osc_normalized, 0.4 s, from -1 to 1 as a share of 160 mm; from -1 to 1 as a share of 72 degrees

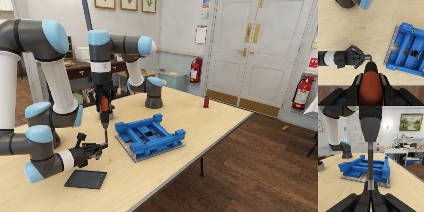R 424 -290 108, -1 100 -8, 100 1 0, 0. L 423 -270 298, 1 0 -100, 0 100 0, 36. Camera 1106 -685 624, -62 69 -38, 73 68 4

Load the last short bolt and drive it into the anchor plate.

[-0.002, 0.002, 0.002, 0.000, 0.000, 0.000, 1.00, 0.000, 0.000, 0.000, 0.000, 0.000, 0.000, 0.98]
